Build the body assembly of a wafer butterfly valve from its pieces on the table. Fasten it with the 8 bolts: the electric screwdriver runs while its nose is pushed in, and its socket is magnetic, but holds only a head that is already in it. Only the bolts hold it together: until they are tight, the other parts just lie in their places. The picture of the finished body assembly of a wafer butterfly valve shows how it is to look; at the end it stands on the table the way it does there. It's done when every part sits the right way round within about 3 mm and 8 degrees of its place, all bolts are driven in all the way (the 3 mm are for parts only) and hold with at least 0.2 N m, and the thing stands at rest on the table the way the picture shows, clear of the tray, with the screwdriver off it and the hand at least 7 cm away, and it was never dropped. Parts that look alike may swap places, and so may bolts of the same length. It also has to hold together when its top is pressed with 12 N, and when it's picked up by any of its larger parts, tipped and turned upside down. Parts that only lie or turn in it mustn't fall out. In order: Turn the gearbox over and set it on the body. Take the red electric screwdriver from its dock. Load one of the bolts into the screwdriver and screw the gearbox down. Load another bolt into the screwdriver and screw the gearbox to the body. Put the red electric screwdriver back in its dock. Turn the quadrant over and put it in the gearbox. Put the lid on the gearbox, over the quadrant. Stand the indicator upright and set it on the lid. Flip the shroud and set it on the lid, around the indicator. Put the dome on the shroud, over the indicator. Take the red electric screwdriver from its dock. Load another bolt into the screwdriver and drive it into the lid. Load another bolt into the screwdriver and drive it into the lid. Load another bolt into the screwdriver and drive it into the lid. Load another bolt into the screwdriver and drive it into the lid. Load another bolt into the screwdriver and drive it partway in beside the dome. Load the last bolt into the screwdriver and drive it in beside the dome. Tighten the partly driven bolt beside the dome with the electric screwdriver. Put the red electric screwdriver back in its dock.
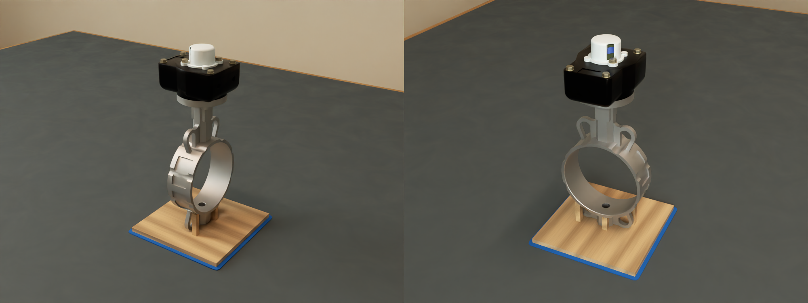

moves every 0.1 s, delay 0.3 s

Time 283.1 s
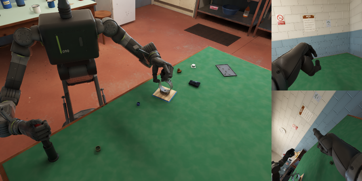C539 R418650388589493546545487412000t566595580i522543572m505538568r488537568l471547574e330677455 L529633428496560420440563549004t518467607i518439608m506456574r490460566l479461559e521670540

Ri502525516m500532521l497517510
Ri499512505m500514507r499514507
Ri499506501m500507502r499508503
hold
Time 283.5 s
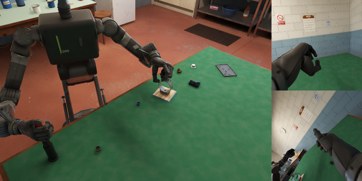C539 R418650388589493546545487412000t564596580i523558596m505556598r488553592l471556585e330677455 L529633428496560420440563549004t518467607i518439608m506456574r490460566l479461559e521670540

Rr500504501
hold
hold
hold
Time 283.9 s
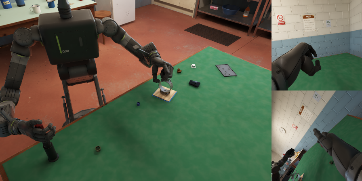C539 R418650388589493546545487412000t564596580i523580605m505583611r487577606l468568591e330677455 L529633428496560420440563549004t518467607i518439608m506456574r490460566l479461559e521670540

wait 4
Rt501499500i501505503m500502501
Rt502497502i503526508m500517507r499508504l500502502
Rt504495504i508549501m500545506r497530509l497515507
Rt505494504i509551490m501562490r493553500l490536506
Ri508538480m501552479r492556486l486545495
Rt501497502m501528481r494537481l486538484
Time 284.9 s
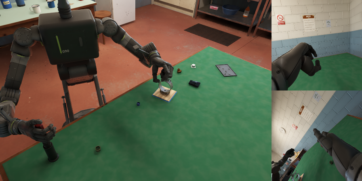C539 R418650388589493546545487412000t565595581i524589610m505589614r487580607l468569591e330677455 L529633428496560420440563549004t518467607i518439608m506456574r490460566l479461559e521670540

Rt500498502i502508492l492520484
Rm500503497r499505493
hold
R497499497
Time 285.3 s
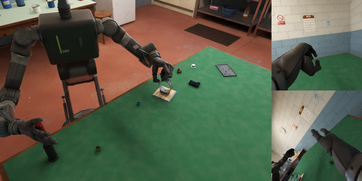C539 R418650388589493546545487412042t569589584i533642598m506651603r479639604l456611595e330677455 L529633428496560420440563549004t518467607i518439608m506456574r490460566l479461559e521670540

R492499491r499503496
R485499484
R478499478
R473500476
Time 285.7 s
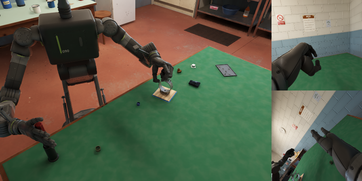C539 R418651388589493546545487412048t569588586i534646593m506657598r478645597l451621585e330677455 L529633428496560420440563549004t518467607i518439608m506456574r490460566l479461559e521670540

R469501477
R468501480
R469501484
R474501488
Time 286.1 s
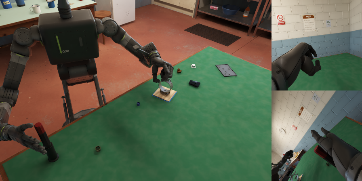C539 R410651380589493546545487412048t569588586i534646593m506657598r477647595l451621585e331674451 L529633428496560420440563549004t518467607i518439608m506456574r490460566l479461559e521670540

R479501491
R485500494
hold
hold
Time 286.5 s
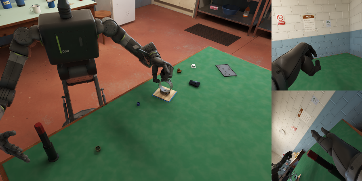C539 R399652373589493546545487412048t569588586i534646593m506657598r477647595l451621585e329670447 L529633428496560420440563549004t518467607i518439608m506456574r490460566l479461559e521670540

hold
hold
hold
hold
hold
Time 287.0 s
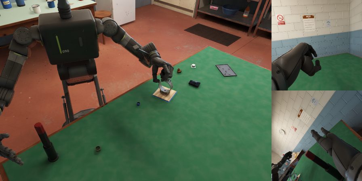C539 R395652371589493546545487412048t569588586i534646593m506657598r477647595l451621585e328669446 L529633428496560420440563549004t518467607i518439608m506456574r490460566l479461559e521670540

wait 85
Lt500501501i500499502
Lt500506507i498492510
Lt500522517i497475517
Lt500536516i497466514
Lt500535509i499466504
Lt498525500
Lt497512498
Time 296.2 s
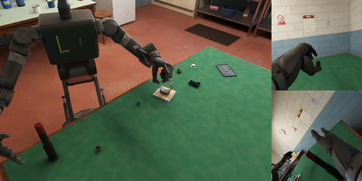C539 R395652371589493546545487412048t569588586i534646593m506657598r477647595l451621585e328669446 L529633428496560420440563549016t518474615i516429620m506456574r490460566l479461559e521670540

hold
hold
hold
hold
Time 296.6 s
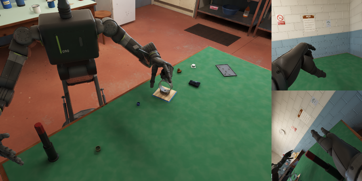C539 R395652371589493546545487412048t569588586i534646593m506657598r477647595l451621585e328669446 L529633428496560420440563549068t517509624i515396624m506456574r490460566l479461559e521670540

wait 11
R499499500 L500499501t500493502i500507502
R495499494 L506498504500498501500t500487502i500514502
R490498488 L514497509501495503500t500484501i500517501
R484495487497505504500 L523496515501492506500t500488500i500512500
R481491490493510509500 L530497520502490507500t500491500i500511500
R479487496490515513500e467495515 L534498525502488508500t500489500i500512500
